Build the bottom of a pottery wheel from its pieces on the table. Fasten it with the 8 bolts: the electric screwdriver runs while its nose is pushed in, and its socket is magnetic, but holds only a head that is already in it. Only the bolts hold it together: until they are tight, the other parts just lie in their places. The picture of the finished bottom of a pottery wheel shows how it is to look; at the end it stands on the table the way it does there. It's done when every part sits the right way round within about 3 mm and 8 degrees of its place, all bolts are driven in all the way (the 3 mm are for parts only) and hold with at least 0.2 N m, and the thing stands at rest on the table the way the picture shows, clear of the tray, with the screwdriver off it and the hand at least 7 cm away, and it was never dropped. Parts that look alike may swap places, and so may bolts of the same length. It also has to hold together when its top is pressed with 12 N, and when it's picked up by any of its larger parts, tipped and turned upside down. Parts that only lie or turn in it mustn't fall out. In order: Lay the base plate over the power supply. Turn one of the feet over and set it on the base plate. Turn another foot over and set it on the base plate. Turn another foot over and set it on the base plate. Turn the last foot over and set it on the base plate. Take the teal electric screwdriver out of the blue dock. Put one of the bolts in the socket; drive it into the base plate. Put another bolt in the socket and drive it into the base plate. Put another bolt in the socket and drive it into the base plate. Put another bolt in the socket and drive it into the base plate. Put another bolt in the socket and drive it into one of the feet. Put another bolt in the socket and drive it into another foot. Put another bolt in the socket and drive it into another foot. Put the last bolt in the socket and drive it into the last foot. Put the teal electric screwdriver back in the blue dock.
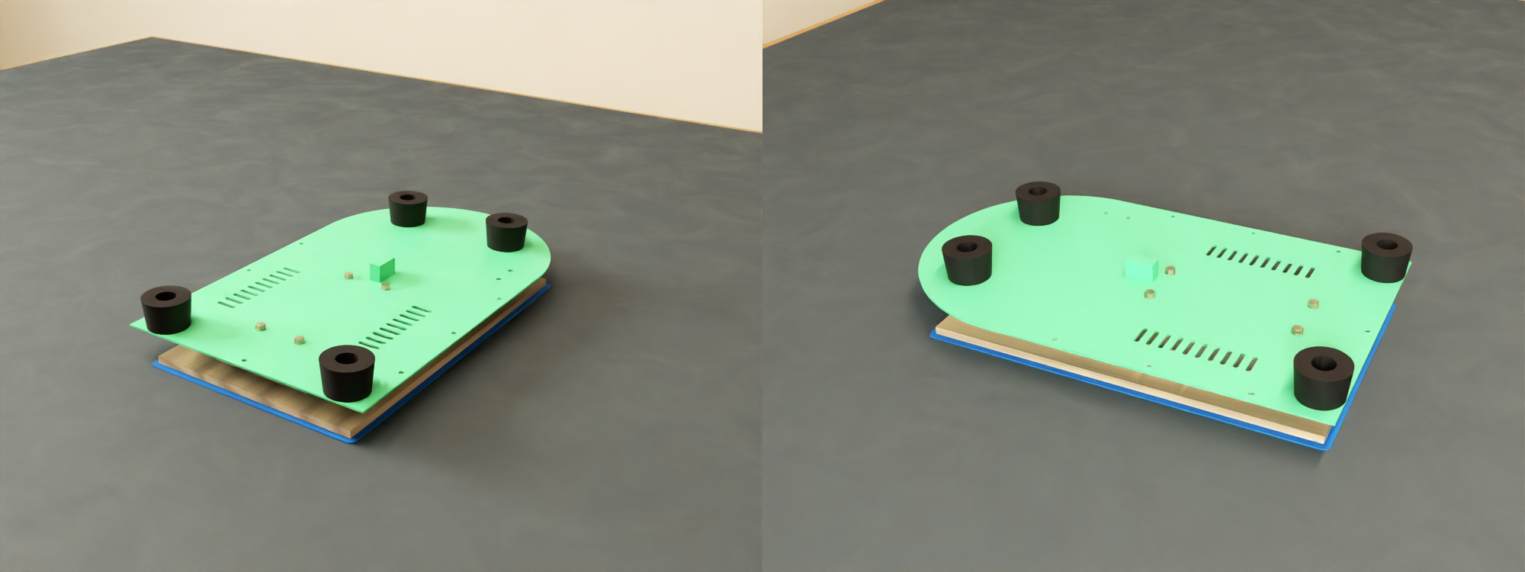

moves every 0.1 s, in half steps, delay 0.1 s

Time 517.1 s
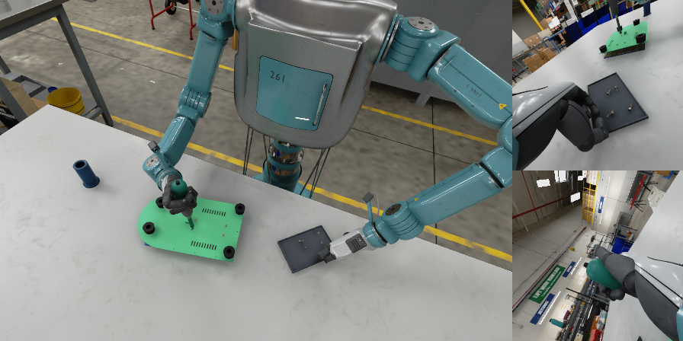C550 R479625336587456480481507402000t565596578i521534581m505530564e459640439 L563679330485596523584500554001t518465606i518442608m506457574e634578345

hold
R499504498
hold
hold
hold
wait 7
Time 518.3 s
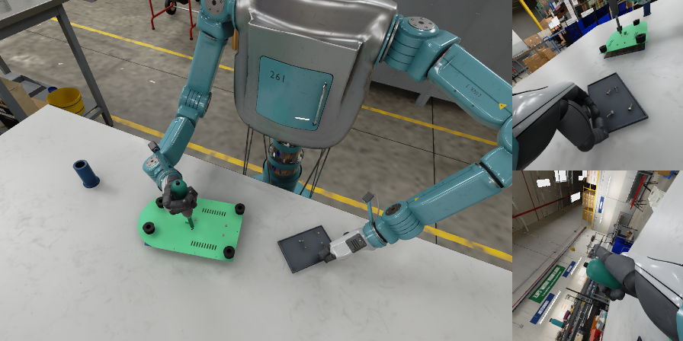C550 R479625336587456480481507402000t565596578i521534581m505530564e459639438 L563679330485596523584500554001t518465606i518442608m506457574e634578345

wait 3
R497500499
hold
R497498497
hold
R501500497
R503500501
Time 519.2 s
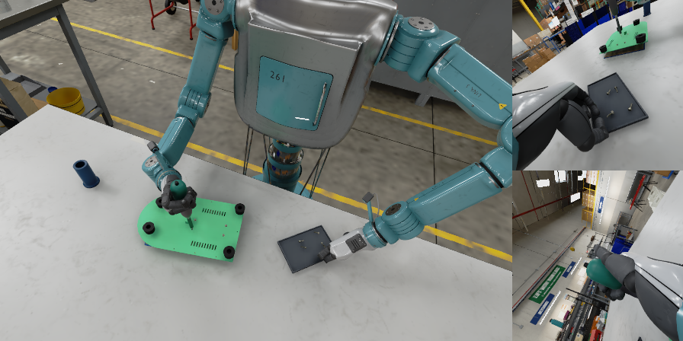C550 R479625335587456480481507402000t565596578i521534581m505530564e459639438 L563679330485596523584500554001t518465606i518442608m506457574e634578345

hold
R499500503
R496500501
hold
R497502497
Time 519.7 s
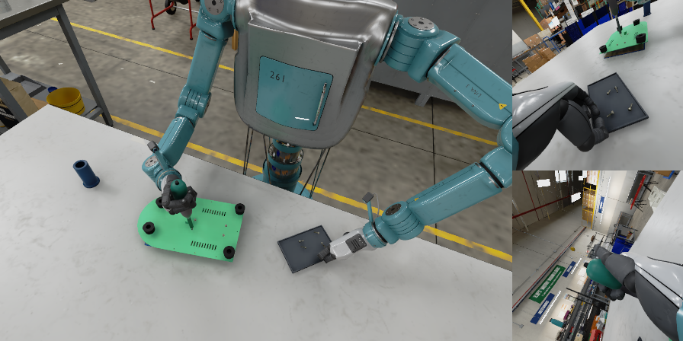C550 R479625335587456480481507402000t565596578i521534580m505530564e459639438 L563679330485596523584500554001t518465606i518442608m506457574e634578345

R499502496
R503502497
R504502500
R503502503
R502502506
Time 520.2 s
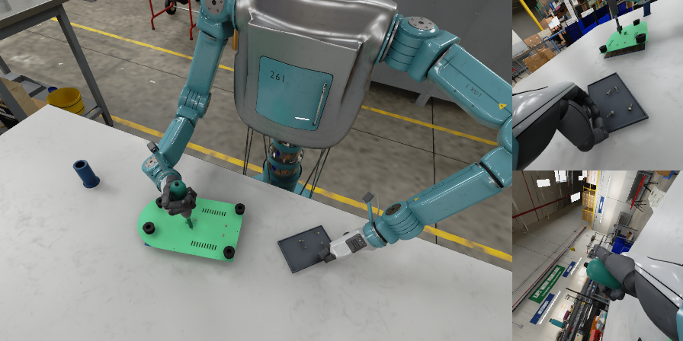C550 R479625335588456480481507402000t565596578i521534580m505530563e459639438 L563679330485596523584500554001t518465606i518442608m506457574e634578345

R500502504
R497502503
R494502500
R495504498
R500504496
